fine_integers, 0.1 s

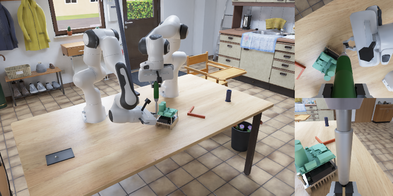R 516 -145 157, 17 96 -22, 98 -18 0, 4. L 519 -133 350, 0 0 -100, -42 -91 0, 30. Camera 1548 -870 845, -76 50 -41, 56 83 -3
51571,-14503,15748,-15162,-12680,-12082,354,51853,-13295,35010,30644,-6717,17,3022

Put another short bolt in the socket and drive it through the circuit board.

51571,-14508,15755,-15166,-12684,-12077,436,51838,-13282,35124,30653,-6720,-7,37
